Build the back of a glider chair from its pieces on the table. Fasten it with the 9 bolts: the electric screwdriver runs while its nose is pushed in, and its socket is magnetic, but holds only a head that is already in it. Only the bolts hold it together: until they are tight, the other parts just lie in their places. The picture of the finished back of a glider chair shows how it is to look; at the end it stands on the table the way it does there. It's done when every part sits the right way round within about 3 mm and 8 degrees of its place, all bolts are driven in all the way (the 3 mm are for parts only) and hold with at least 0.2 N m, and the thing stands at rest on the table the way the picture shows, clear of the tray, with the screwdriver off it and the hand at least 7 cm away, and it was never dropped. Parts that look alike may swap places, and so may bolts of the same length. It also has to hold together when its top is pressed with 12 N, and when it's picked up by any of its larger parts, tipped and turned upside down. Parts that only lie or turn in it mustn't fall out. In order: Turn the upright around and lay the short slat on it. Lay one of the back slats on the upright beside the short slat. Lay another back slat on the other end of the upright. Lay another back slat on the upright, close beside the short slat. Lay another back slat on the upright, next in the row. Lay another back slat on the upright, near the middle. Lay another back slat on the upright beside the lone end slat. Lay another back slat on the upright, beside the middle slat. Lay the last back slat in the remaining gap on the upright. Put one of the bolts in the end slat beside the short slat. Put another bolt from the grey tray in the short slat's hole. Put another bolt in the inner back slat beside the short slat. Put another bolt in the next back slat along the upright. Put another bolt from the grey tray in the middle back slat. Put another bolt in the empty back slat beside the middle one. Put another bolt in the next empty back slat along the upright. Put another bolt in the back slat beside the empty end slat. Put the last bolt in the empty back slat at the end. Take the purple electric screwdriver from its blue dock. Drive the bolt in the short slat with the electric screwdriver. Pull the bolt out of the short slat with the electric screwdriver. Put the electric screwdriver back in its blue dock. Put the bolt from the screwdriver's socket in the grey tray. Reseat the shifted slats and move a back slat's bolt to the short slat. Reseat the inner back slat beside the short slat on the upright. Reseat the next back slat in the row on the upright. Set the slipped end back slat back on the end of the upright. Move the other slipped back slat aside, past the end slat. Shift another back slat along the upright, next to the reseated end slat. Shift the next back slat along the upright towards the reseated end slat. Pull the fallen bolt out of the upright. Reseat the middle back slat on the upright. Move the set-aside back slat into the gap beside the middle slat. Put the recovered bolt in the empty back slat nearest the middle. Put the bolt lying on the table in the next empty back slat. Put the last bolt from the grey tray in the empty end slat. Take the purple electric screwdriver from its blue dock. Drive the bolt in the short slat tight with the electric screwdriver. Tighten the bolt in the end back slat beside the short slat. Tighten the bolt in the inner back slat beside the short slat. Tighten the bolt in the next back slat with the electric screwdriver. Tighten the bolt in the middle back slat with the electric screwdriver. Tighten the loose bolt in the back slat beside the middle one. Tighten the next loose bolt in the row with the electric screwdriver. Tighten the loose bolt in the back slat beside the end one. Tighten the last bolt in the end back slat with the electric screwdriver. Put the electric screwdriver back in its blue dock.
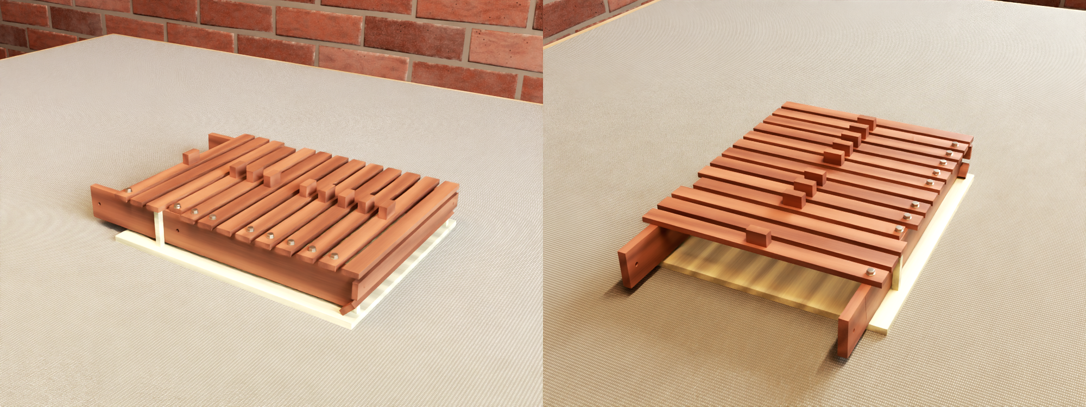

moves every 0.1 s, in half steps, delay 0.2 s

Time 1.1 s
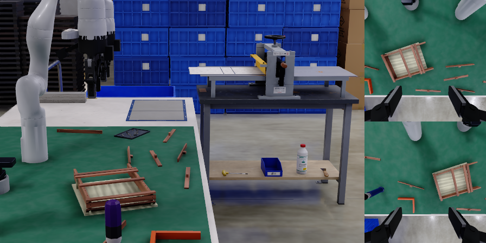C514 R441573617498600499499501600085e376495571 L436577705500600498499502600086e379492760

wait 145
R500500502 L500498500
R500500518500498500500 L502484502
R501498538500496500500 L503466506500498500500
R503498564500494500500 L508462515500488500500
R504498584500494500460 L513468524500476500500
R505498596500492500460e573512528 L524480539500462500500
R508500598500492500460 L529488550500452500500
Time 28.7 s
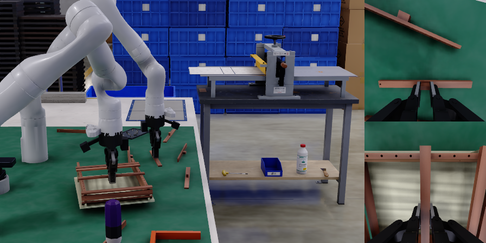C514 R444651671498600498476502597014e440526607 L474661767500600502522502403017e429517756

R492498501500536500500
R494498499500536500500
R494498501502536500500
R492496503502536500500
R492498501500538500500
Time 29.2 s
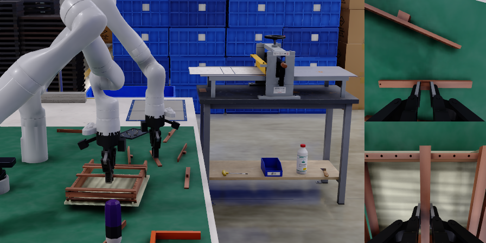C514 R442651670498600498508502600014e436522610 L474661767500600502522502403017e429517756

R492498501500538500500
R494498501500536500500
R494498503500536500500
R495498505500536500500
R495496505500536500500
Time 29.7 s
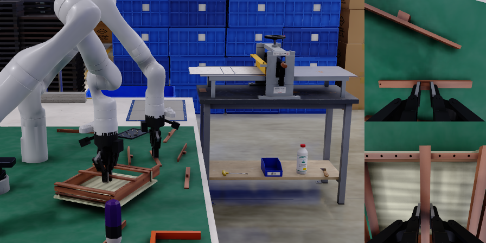C514 R440651671498600500545501589014e432518613 L474661767500600502522502403017e429517756

R495496505500536500500
R495498507500538500500
R495498505500538500500
R497496505500536500500
R497496505502536500500
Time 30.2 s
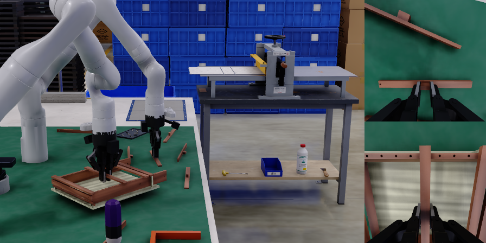C514 R438651672497600500574502567014e428516617 L474661767500600502522502403017e429517756

R497496506502536500500
R497498505500536500500
R497498506500536500500
R497498506500538500500
R499496508500538500500
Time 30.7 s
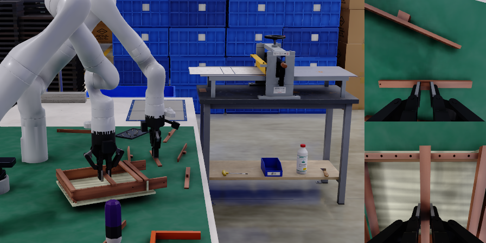C514 R437651673498600501593502538014e424514621 L474661767500600502522502403017e429517756

R499498508500536500500
R499498508500536498500
R499498506500536498500
R499498506500536500500
R501498506500538500500
